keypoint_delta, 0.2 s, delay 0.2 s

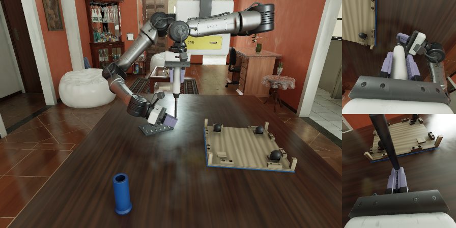R 14 381 812, 92 37 -14, -15 0 -99, 2. L 24 190 809, -1 100 -3, -100 -1 1, 30. Base. Camera 466, 0 39 92, 100 -1 0

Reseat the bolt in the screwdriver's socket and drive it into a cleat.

R500500506499499484499499493 L500501500528500500471500501 B500500500
